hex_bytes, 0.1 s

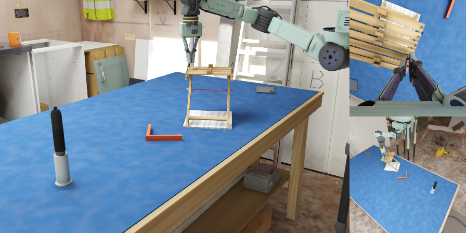R 63 279 1601, 1 100 2, -99 1 -16, 5. Base. Camera 529, 0 32 95, 100 1 0

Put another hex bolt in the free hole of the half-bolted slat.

80F82E81480180A799FF9800800800
